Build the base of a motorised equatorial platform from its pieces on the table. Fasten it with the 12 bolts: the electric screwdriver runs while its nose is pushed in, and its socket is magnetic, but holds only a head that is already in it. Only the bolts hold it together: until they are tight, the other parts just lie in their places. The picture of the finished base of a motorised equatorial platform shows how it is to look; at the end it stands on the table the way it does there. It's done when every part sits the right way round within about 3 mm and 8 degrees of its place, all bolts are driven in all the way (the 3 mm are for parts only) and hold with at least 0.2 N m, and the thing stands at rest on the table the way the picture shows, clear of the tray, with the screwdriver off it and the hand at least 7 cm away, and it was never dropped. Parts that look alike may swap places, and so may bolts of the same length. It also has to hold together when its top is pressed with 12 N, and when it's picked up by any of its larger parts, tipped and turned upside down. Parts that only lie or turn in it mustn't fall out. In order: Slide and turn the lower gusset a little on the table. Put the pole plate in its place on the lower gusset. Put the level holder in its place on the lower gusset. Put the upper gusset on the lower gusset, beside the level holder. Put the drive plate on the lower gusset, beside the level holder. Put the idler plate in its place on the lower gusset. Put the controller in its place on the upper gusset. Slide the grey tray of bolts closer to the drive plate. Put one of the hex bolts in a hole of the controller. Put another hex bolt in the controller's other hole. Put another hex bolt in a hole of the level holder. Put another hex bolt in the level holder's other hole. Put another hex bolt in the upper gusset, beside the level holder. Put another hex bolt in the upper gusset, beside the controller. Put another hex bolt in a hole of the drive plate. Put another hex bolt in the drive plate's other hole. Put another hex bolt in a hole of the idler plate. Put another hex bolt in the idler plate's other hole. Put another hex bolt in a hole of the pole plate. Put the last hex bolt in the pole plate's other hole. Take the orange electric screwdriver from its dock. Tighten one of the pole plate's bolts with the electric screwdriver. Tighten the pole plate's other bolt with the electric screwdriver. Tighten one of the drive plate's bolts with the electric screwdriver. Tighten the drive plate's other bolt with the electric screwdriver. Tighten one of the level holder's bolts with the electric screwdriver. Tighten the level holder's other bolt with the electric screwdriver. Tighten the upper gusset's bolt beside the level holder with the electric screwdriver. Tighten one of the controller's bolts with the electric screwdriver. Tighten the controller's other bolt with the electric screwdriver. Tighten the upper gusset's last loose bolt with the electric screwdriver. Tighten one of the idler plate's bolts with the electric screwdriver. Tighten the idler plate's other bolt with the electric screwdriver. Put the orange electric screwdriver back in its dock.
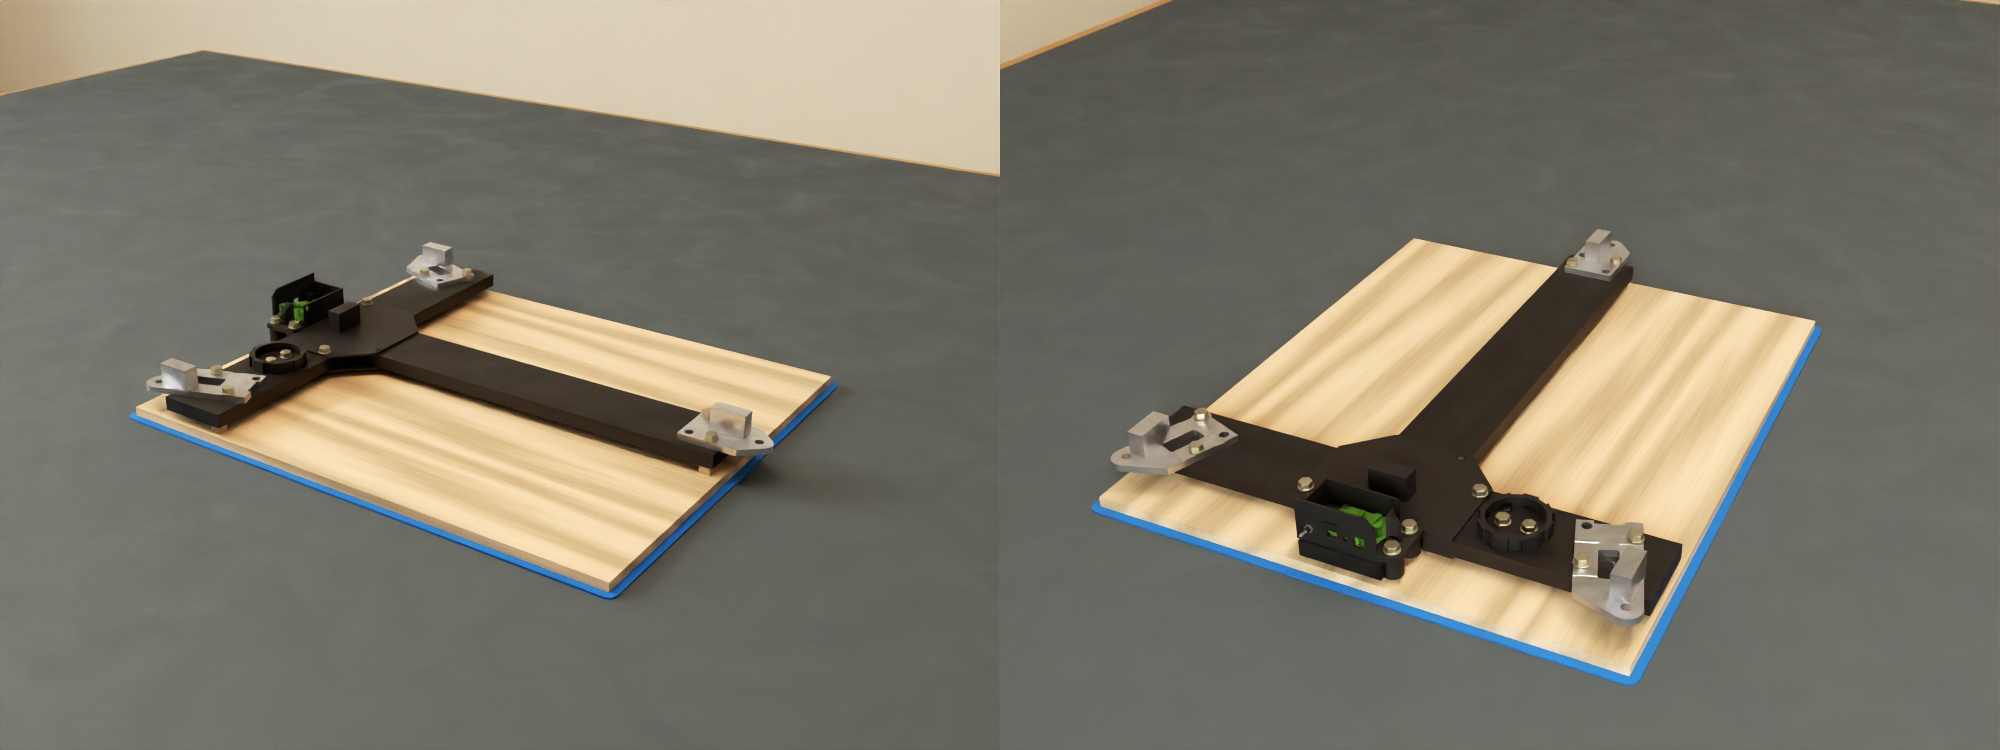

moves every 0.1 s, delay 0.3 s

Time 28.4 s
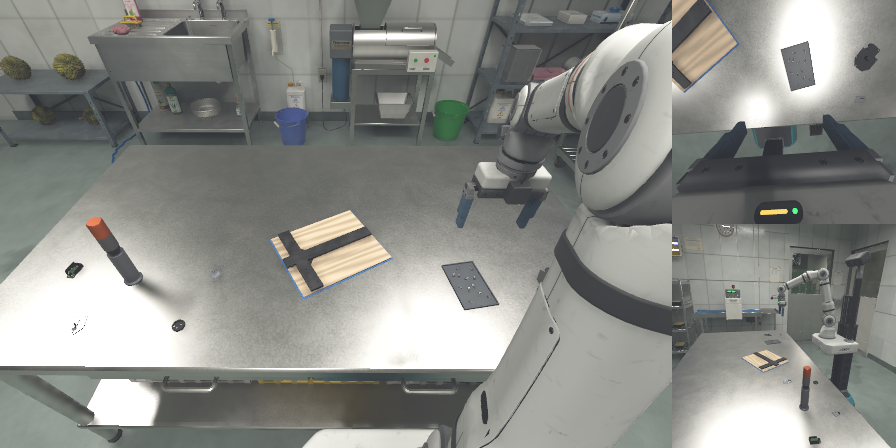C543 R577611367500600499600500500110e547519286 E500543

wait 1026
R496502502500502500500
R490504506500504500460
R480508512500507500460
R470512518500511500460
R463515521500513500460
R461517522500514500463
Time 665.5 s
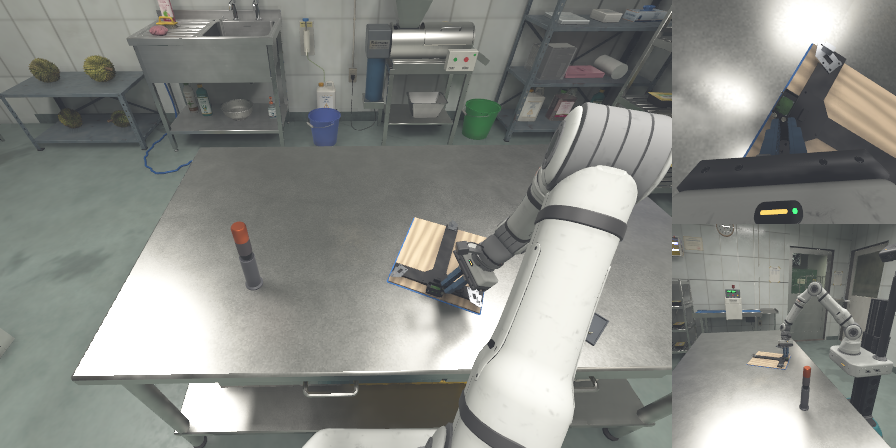C543 R572677377457590505482486597011e573547328 E500543

hold
hold
hold
hold
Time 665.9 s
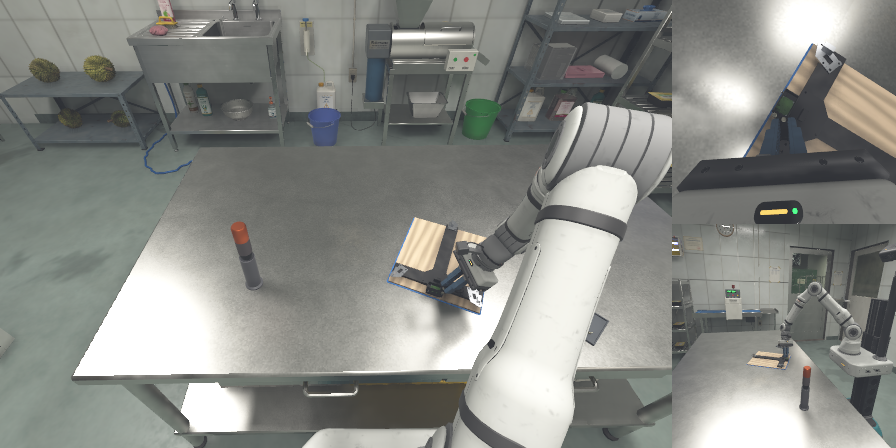C543 R572677377457590505482486597011e573547328 E500543

hold
hold
hold
hold
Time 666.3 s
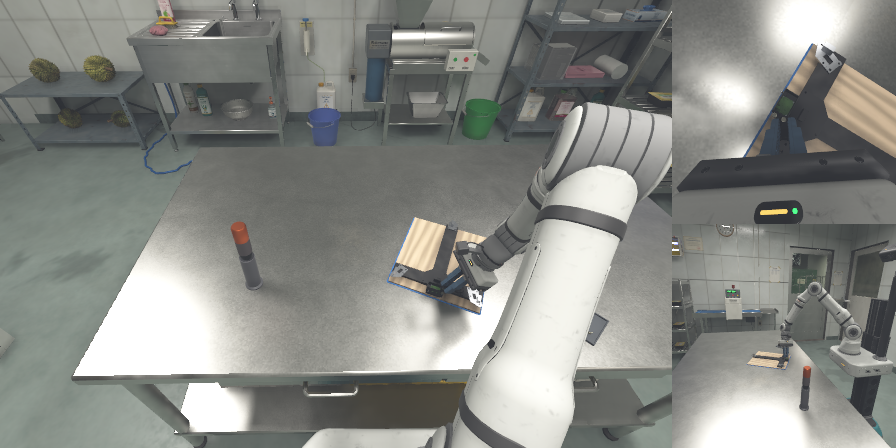C543 R572677377457590505482486597011e573547328 E500543

hold
hold
hold
hold
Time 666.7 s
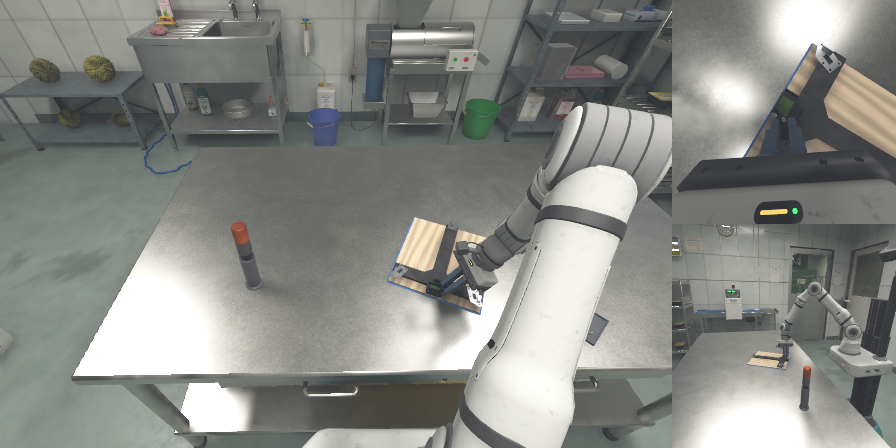C543 R572677377457590505482486597011e573547328 E500543

hold
hold
hold
hold
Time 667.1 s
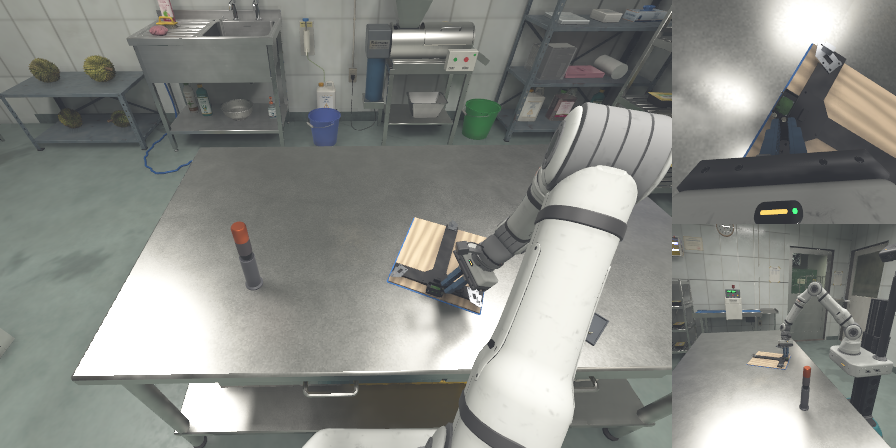C543 R572677377457590505482486597011e573547328 E500543

hold
hold
hold
hold
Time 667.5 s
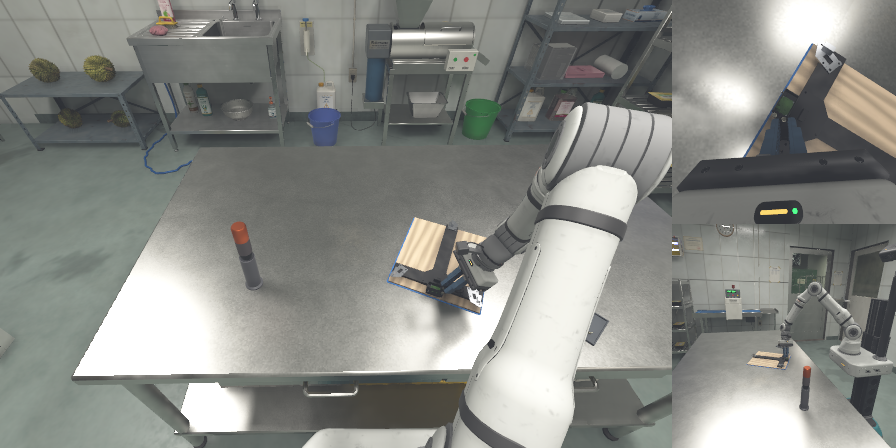C543 R572677377457590505482486597011e573547328 E500543

hold
hold
hold
hold
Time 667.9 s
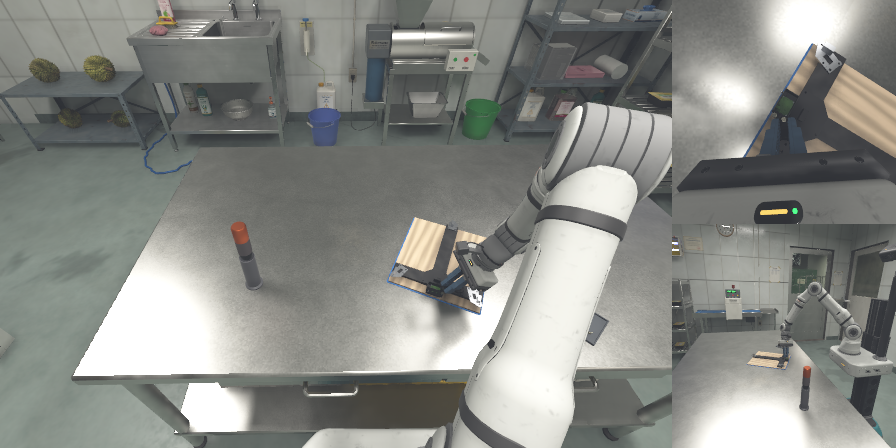C543 R572677377457590505482486597011e573547328 E500543

hold
hold
hold
hold
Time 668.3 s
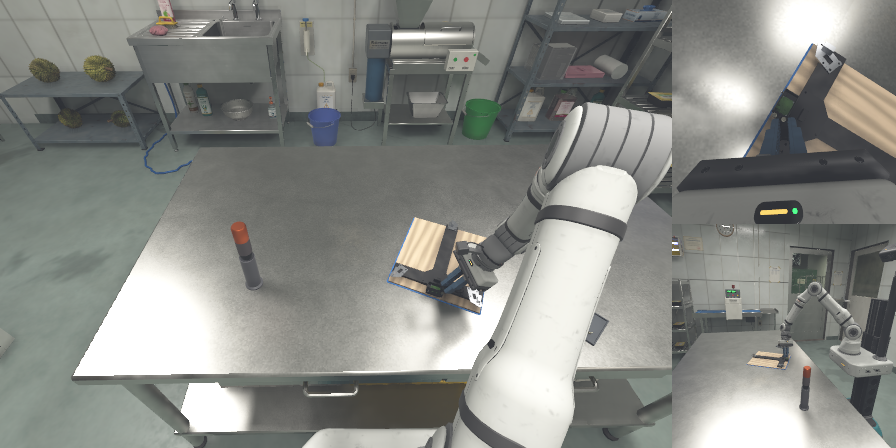C543 R572677377457590505482486597011e573547328 E500543

hold
hold
hold
hold
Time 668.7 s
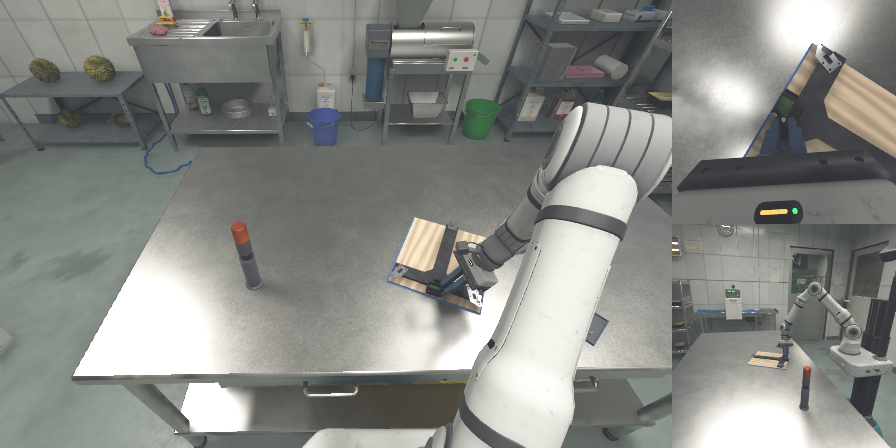C543 R572677377457590505482486597011e573547328 E500543

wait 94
R500499500
R500495499
R501490499
R503485499499500498500
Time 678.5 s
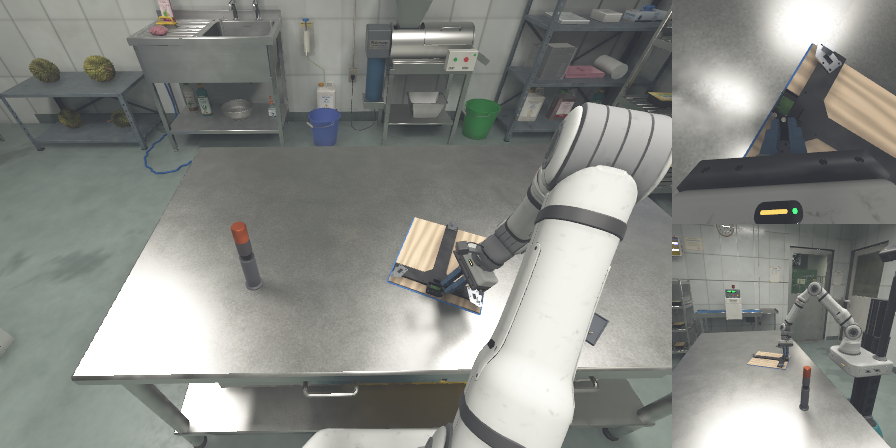C543 R572677377457590505482486597011e573547328 E500543

R506482498497499496506
R511485496494498493500
R517490494492497490500
R520495494491497487500
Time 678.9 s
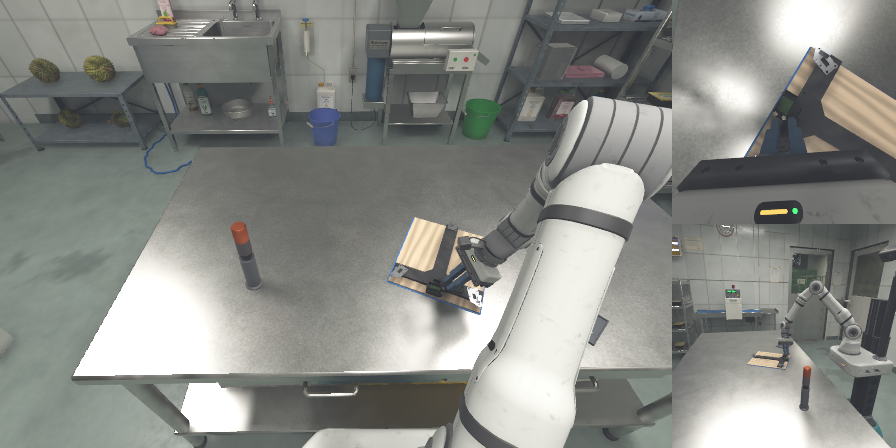C543 R573672377459591504482488598011e572545325 E500543

R521497493491497485500
R522497492491497484500
R522497492491497483500
R521498492492497483500
